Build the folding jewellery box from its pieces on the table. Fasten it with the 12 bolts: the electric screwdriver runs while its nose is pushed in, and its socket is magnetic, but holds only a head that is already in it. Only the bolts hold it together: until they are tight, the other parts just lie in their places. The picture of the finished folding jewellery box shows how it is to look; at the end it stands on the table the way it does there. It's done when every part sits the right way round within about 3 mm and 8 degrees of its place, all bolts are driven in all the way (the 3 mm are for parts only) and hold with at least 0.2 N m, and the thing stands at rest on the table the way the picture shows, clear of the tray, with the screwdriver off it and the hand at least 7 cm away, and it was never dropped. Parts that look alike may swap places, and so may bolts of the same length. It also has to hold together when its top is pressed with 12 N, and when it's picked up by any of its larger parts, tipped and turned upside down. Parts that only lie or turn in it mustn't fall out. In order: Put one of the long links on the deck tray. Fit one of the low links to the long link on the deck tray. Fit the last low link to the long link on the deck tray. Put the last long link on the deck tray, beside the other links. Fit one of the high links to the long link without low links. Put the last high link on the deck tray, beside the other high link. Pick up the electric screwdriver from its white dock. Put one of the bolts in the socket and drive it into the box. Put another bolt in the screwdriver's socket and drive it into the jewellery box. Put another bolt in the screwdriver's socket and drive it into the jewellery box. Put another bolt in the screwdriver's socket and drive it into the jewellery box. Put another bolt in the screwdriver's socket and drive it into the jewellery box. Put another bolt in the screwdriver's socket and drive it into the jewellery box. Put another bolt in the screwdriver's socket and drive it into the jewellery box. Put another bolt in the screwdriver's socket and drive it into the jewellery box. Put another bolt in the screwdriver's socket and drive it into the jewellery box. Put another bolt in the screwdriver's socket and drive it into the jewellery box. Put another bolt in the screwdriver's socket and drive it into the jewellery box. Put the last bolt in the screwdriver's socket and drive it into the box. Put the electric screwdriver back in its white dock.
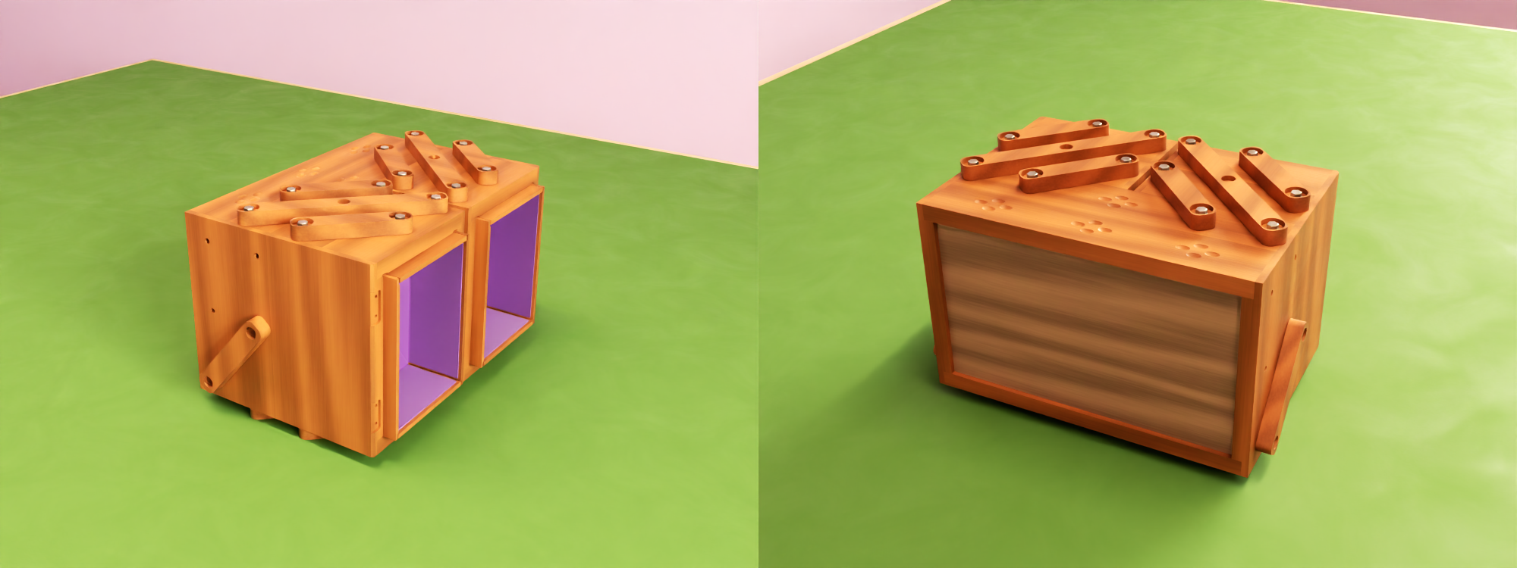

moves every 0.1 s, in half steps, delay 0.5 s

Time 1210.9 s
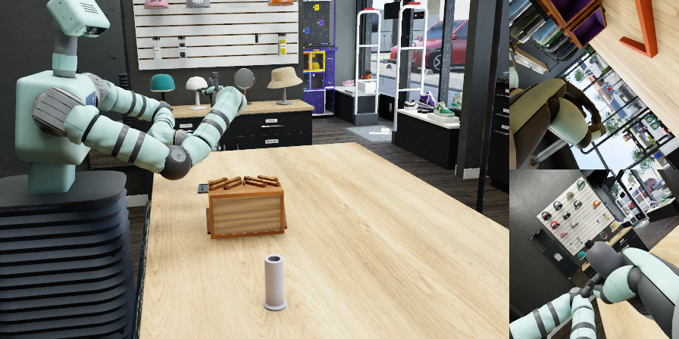C516 R455545657413500549549497587000t511547598i517525596m505535564e444581562 L469592653581516556444499583000t515466590i516457591m505463559e408572719

hold
hold
hold
hold
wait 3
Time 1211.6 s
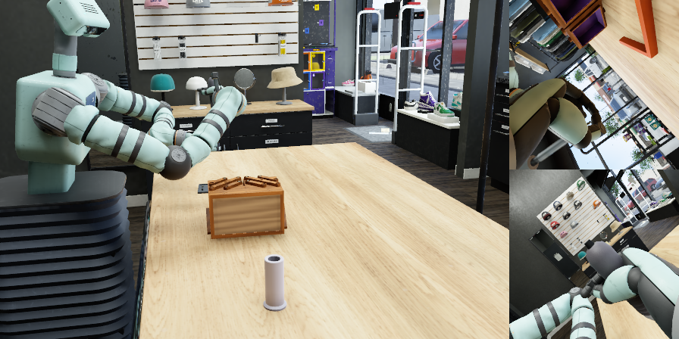C516 R455545657413500549549497587000t511547598i517525596m505535564e444581562 L469592653581516556444499583000t515466590i516457591m505463559e408572719

Rt508512493
hold
hold
Rt507511494
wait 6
Rt507511495
hold
hold
Rt508512494
hold
hold
